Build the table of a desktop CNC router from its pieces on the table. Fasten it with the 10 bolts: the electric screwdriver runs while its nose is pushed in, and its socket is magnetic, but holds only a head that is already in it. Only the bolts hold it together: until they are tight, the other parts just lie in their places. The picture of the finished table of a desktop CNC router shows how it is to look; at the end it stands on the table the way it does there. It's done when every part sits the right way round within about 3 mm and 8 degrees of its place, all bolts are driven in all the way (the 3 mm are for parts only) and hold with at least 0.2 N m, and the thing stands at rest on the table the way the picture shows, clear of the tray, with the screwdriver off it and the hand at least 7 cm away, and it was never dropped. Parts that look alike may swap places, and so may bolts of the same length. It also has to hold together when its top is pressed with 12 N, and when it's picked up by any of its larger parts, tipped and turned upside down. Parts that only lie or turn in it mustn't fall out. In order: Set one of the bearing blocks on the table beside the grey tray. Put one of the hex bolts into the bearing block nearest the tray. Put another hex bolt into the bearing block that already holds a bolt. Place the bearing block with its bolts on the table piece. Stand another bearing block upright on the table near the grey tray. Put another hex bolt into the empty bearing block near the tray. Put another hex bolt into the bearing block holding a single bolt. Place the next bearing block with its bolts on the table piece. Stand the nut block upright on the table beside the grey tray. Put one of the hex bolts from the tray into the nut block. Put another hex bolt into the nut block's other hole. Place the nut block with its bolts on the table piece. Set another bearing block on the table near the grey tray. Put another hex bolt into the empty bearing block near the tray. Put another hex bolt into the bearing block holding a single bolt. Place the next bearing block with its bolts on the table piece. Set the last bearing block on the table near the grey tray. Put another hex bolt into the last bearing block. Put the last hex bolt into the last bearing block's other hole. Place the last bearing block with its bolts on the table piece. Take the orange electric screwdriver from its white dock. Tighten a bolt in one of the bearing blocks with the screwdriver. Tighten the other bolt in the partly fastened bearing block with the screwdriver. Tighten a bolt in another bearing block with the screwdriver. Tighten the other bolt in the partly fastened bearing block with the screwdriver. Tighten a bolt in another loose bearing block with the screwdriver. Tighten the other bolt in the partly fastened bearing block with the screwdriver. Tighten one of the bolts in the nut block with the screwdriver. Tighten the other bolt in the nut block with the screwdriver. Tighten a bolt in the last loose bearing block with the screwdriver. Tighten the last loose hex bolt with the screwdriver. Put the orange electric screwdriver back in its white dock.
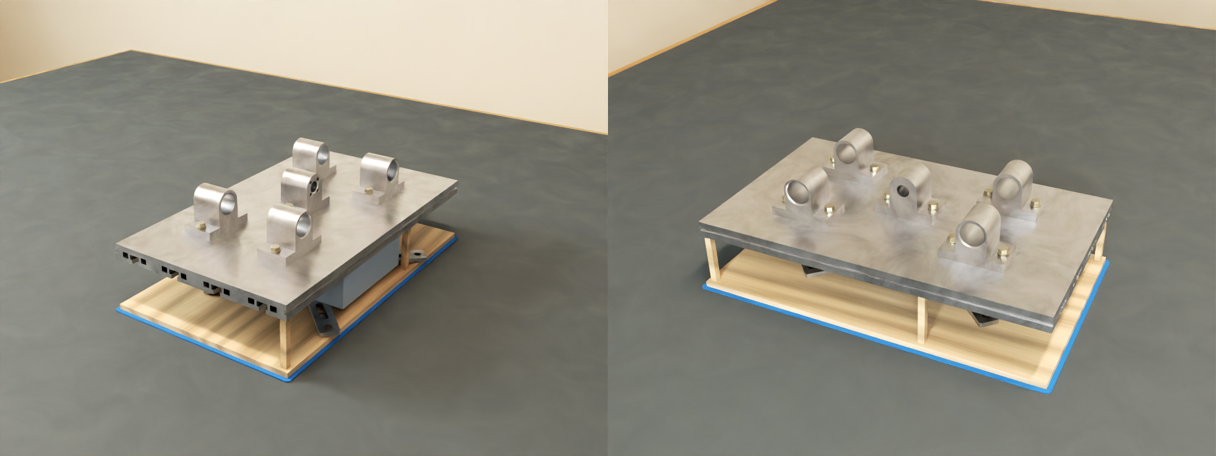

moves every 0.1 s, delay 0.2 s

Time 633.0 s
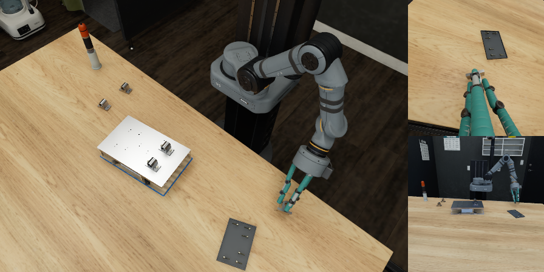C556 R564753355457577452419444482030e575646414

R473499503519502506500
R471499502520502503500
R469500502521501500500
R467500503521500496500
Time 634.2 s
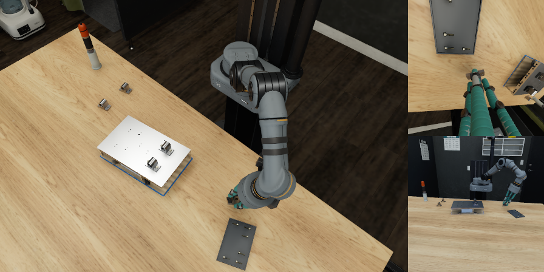C556 R522753360484594531413501450030e531661390

R491513501502500495500
R498510500500500499500
R499505500
R499502499
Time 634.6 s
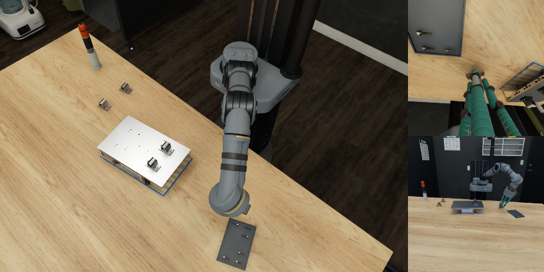C556 R514758361499592539415520452030e522668387

hold
R501500500500499500500
hold
hold
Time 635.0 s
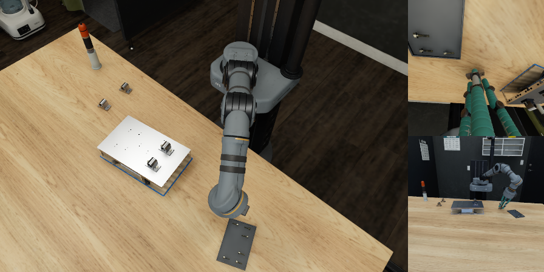C556 R513759361499592539415519452030e522669387

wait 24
R500500500500501500500
R500503499499501501500
R500505499499501502500
R500504497499501501500
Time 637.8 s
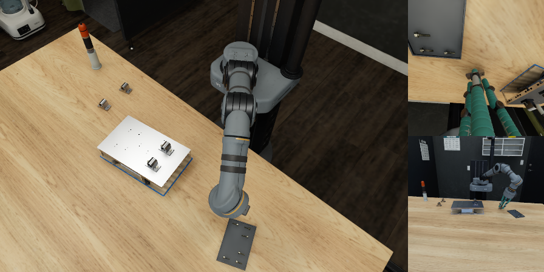C556 R514759361499592539415519452030e522669387

R500503496
R499502496
R500502496
R499503496
